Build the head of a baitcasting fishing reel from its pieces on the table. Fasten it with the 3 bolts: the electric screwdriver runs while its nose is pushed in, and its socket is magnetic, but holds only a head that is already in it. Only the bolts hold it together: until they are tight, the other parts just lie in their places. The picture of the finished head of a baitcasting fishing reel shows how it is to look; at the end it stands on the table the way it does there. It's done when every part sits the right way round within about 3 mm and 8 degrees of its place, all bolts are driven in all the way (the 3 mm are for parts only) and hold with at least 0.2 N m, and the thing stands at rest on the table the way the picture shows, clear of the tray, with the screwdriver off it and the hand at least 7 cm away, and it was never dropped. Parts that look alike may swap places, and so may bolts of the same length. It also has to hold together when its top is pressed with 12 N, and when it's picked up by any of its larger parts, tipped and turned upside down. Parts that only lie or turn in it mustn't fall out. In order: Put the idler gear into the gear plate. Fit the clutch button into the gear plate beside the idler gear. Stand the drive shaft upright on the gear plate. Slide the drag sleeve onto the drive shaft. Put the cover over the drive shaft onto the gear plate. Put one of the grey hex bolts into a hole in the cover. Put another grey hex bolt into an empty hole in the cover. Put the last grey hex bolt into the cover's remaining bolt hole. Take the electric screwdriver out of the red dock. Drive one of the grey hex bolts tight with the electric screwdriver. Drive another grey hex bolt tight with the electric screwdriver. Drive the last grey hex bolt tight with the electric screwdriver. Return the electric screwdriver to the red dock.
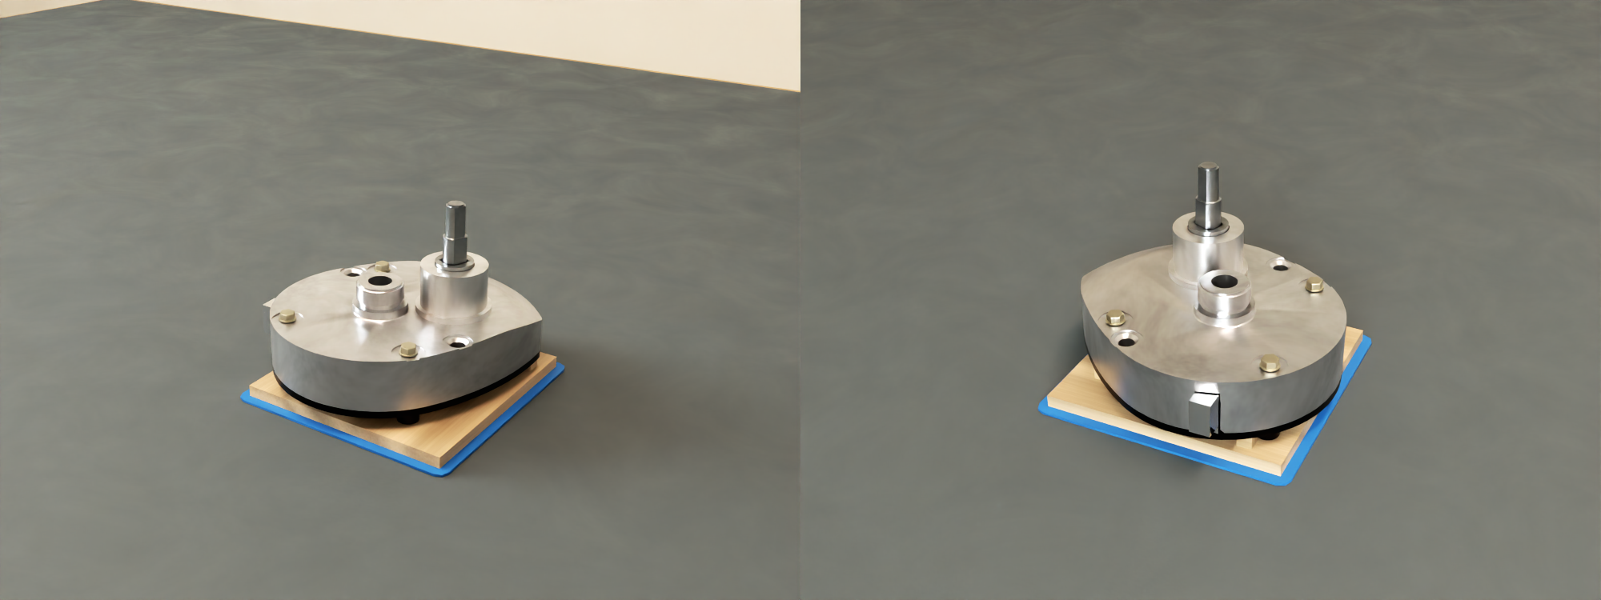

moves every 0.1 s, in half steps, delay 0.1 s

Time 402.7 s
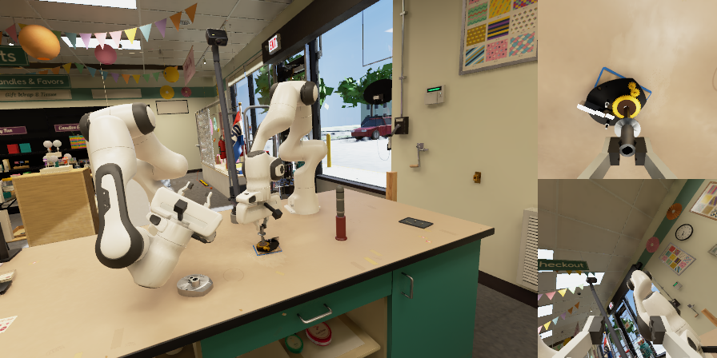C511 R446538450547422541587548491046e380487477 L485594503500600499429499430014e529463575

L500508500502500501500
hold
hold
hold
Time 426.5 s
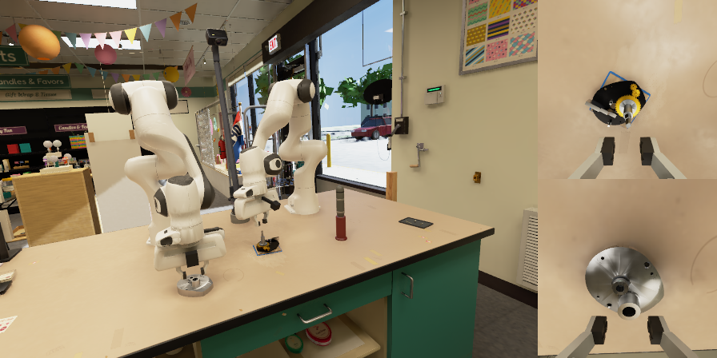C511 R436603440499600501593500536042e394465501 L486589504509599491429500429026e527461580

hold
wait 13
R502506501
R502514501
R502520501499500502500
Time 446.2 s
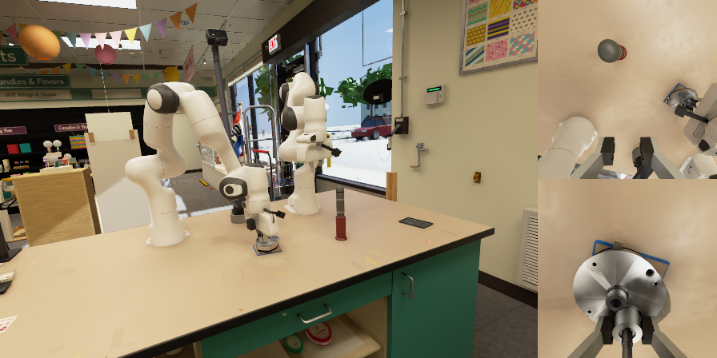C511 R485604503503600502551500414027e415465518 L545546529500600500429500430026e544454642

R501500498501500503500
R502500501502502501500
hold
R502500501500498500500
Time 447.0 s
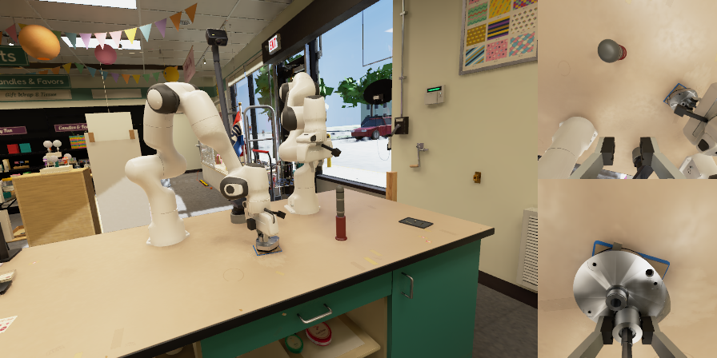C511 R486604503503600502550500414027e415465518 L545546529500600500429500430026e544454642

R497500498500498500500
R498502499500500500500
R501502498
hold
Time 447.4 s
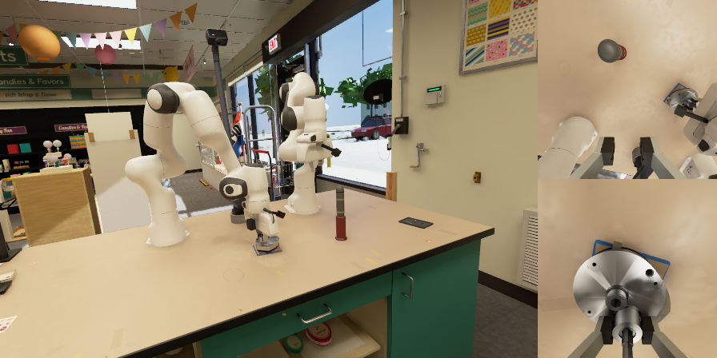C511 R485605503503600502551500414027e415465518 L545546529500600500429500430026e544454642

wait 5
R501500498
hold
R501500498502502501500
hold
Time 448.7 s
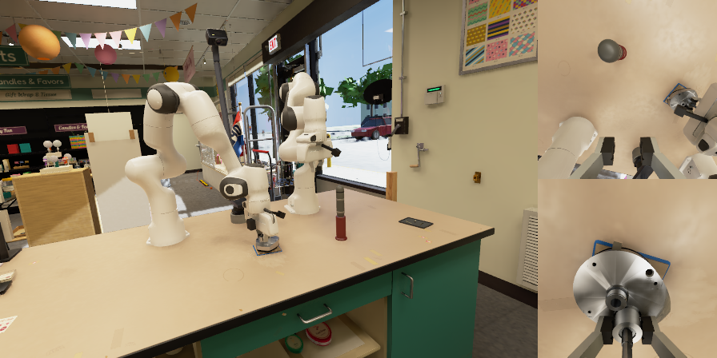C511 R486605503503600502551500414027e415465518 L545546529500600500429500430026e544454642

R499500497500500500500
hold
R499500497500502500500
R501500498
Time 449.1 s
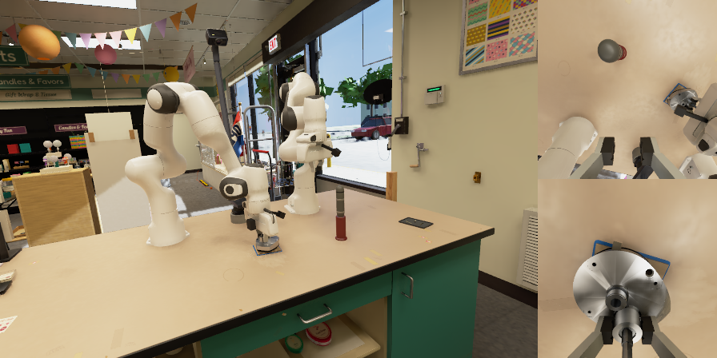C511 R486605503503600502551500414027e415465518 L545546529500600500429500430026e544454642

R501500498500500500500
hold
R498502499
hold
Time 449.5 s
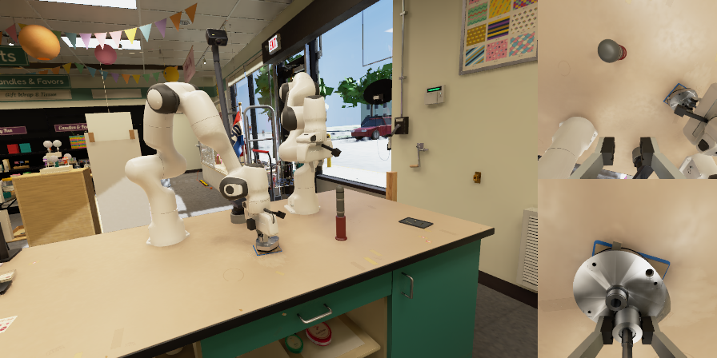C511 R485605503503600502551500414027e415465518 L545546529500600500429500430026e544454642

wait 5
R498500499
R498498499
hold
R496498499500502500500
R497500498
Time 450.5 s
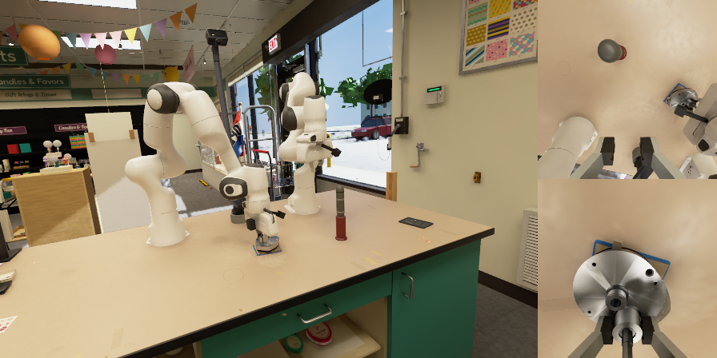C511 R485604503503600502551500414027e415465518 L545546529500600500429500430026e544454642

R498500496501500503500
R499500497501500503500
R501500498500502500500
hold
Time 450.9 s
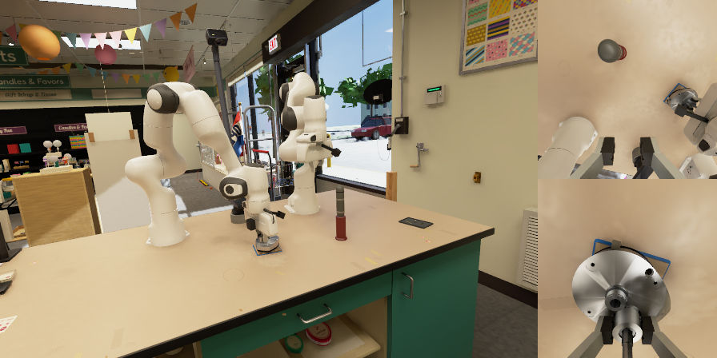C511 R485604503503600502551500414027e415465518 L545546529500600500429500430026e544454642

R503500499500498500500
R502500501500500500500
R502500501500502500500
hold
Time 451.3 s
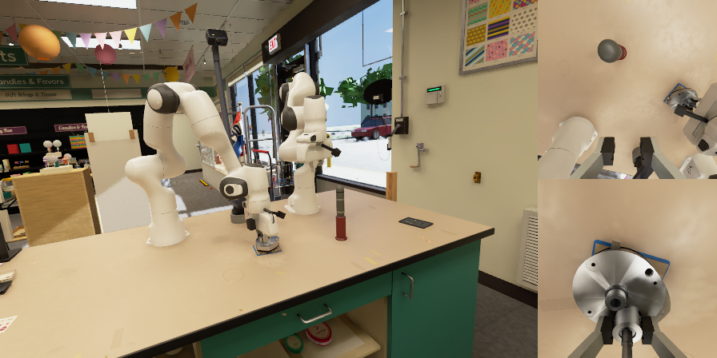C511 R485605503503600502550500413027e415465518 L545546529500600500429500430026e544454642

R499500502500498500500
R500500500
hold
R501498498
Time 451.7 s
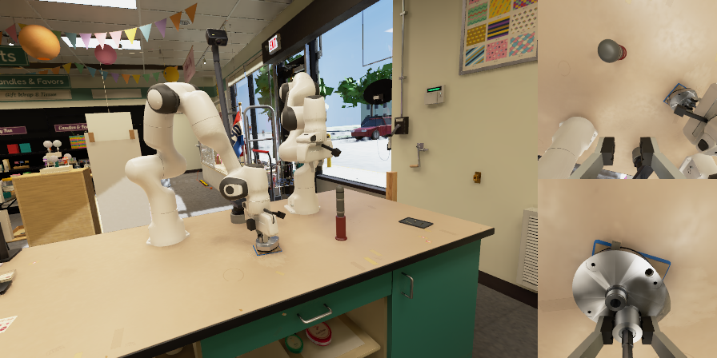C511 R485605503503600502551500414027e415465518 L545546529500600500429500430026e544454642

hold
hold
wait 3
R501500498
R501502498
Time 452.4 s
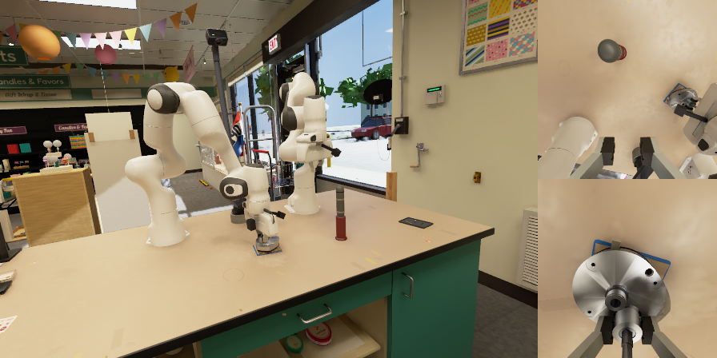C511 R485605503503600502551500414027e415465518 L545546529500600500429500430026e544454642

hold
R501504498
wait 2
R500504500
hold
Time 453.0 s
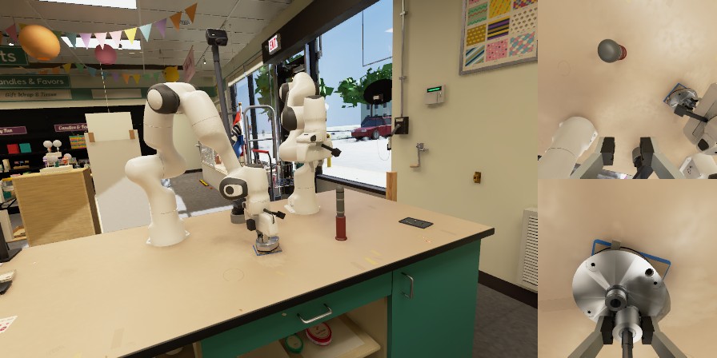C511 R485605503503600502551500414027e415465517 L545546529500600500429500430026e544454642

hold
hold
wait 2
R501498498500500500515
R501500498
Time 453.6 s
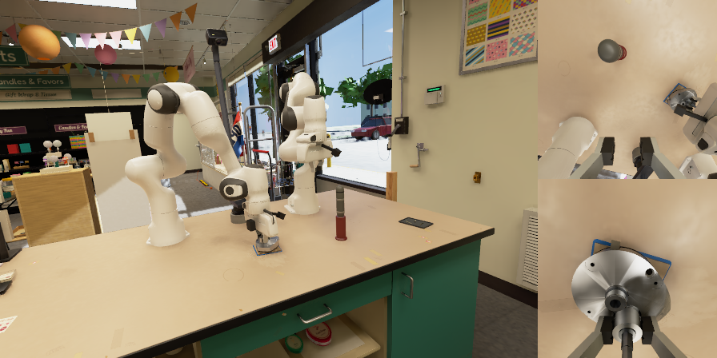C511 R485605503503600502551500414027e416466517 L545546529500600500429500430026e544454642

hold
hold
R499500502
R499490502
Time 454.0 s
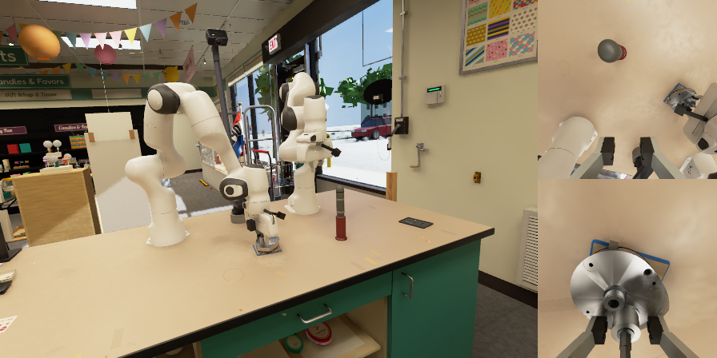C511 R485605503503600502551500414042e416466517 L545546529500600500429500430026e544454642

R498476499
R501458498
R504442498
R504440501
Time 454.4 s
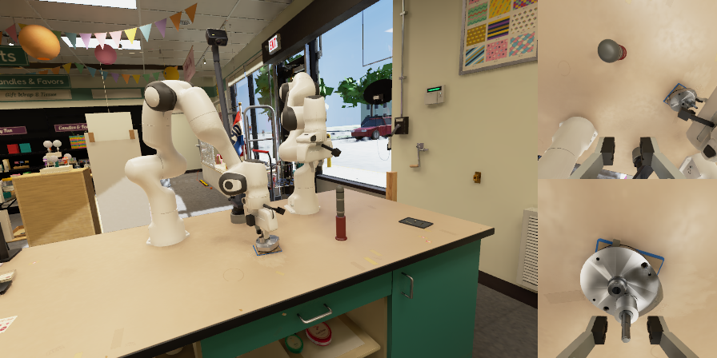C511 R486597503503600502551500414042e410461521 L545546529500600500429500430026e544454642

R502454501
R499474502
hold
hold
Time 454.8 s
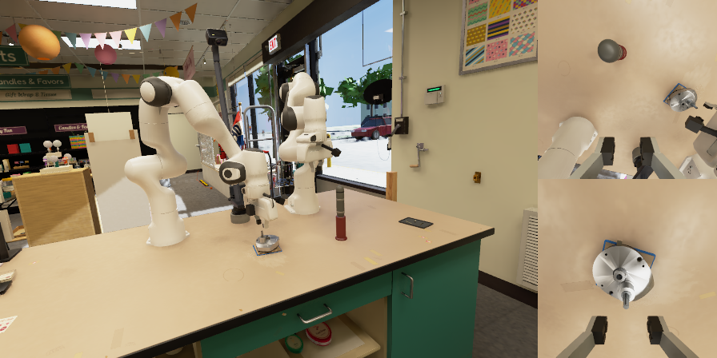C511 R486590503503600502551500414042e406458525 L545546529500600500429500430026e544454642

R500500500
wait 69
L500500500500498500485
L507498500500496500500
L519496501500494500500
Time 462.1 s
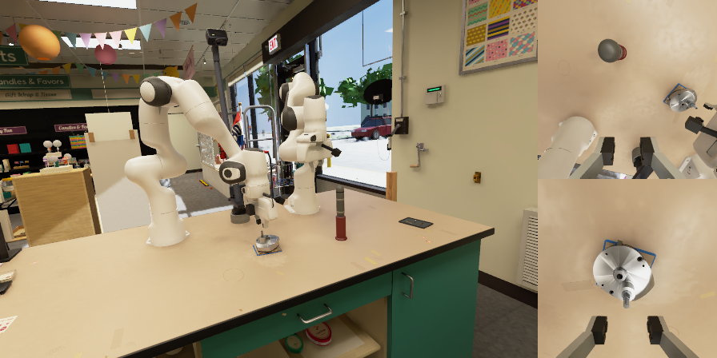C511 R486590503503600502551500414042e406458525 L545546529500600500430500429026e544454642

L538488504500486500500
L556482506500478500500
L575474507500472500500
L588472508500466500500
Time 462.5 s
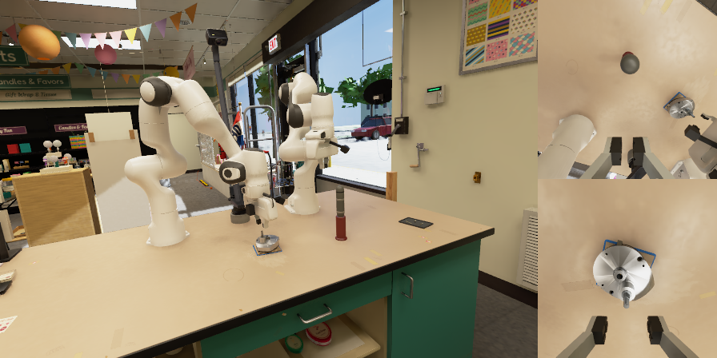C511 R486590503503600502551500414042e406458525 L554543530500600500438500421011e543455644

L595470508500464500500
L599470511500464500500e496498495
L598474508501464498500
L597478507501462498500
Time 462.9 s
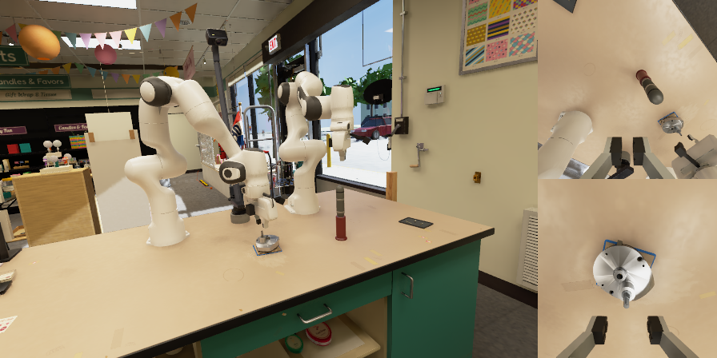C511 R486590503503600502551500414042e406458525 L575536532499600499462499408011e541455644

L597488507501462498500
L598496508501462498500
L598502508501462498500
L597504507500462500500
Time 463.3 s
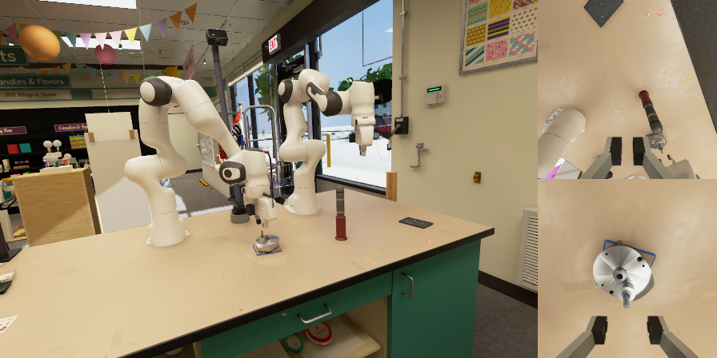C511 R486590503503600502551500414042e406458525 L595534534500600500489500401011e541453638

L597506507500462500500
L597510507501462498500
L594520507499464497500
L591534508498468499500
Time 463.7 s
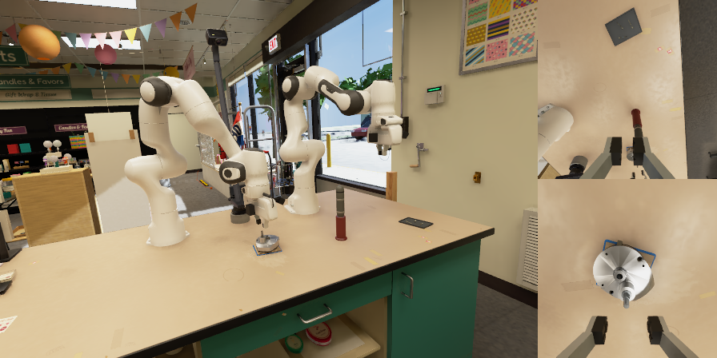C511 R486590503503600502551500414042e406458525 L618536536499600500521500402011e546451625

L583548510500470500500
L575562510501472498500
L568574507499474497500
L562582505499476497500
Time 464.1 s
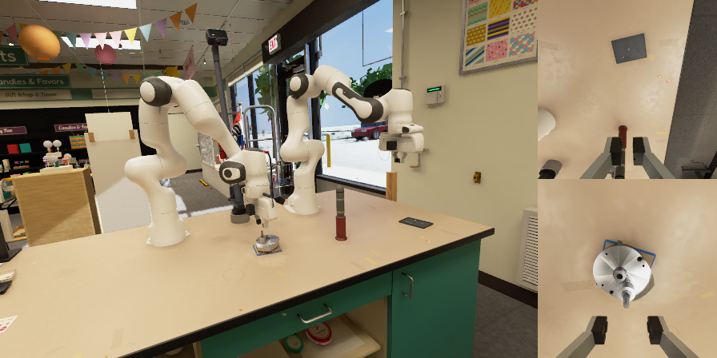C511 R486590503503600502551500414042e406458525 L635548538499600500541500409011e554451612

L553588504500480500500
L547592505500484500500
L542594506499484497500
L535596504499484497500
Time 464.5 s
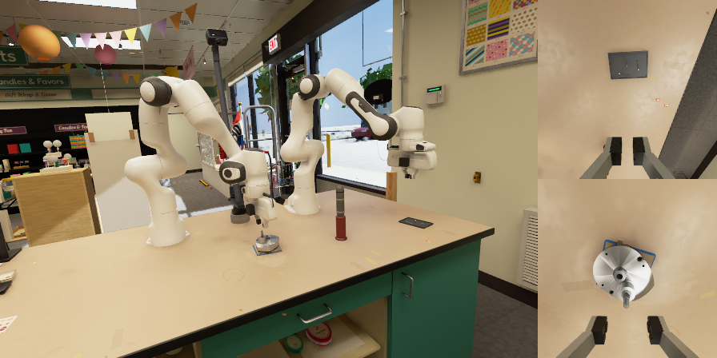C511 R486590503503600502551500414042e406458525 L646567539499600500554501416011e563456597

L535598504498486499500
L534602503500486500500
L532592502501486498500
L529576500499490497500
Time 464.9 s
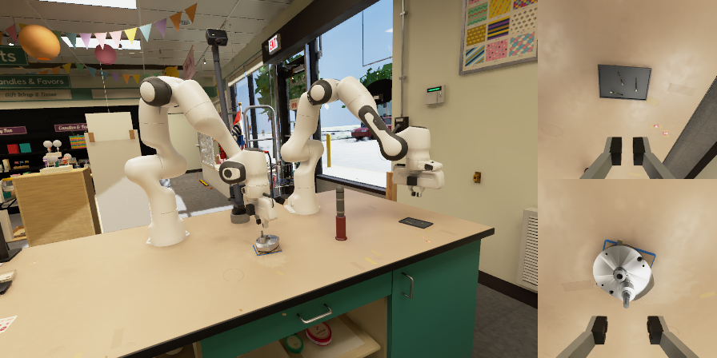C511 R486590503503600502551500414042e406458525 L653588540499600501563501422011e572464583

L523552501498492499500
L513534502
L506516499
L501506498
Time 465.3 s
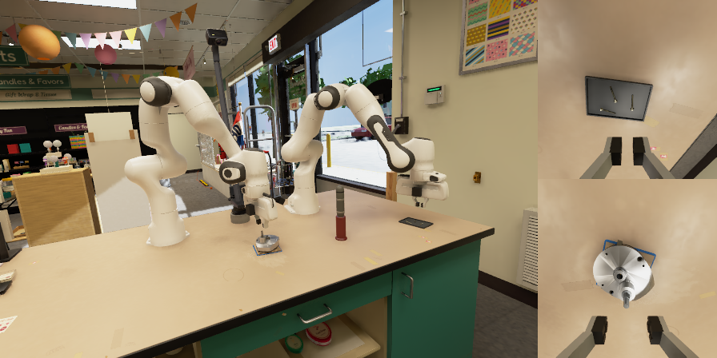C511 R486590503503600502551500414042e406458525 L657596541499600500566500425011e577469579

hold
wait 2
L500500500500498500500
hold
hold
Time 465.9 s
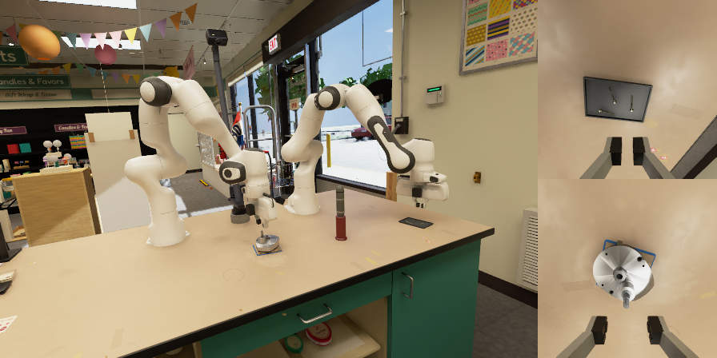C511 R486590503503600502551500414042e406458525 L657596541500600500566500425011e577469579

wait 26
L498506496503500495500
L497516491509500489500
L491532484517500482500e477522451
L488544482522500474500
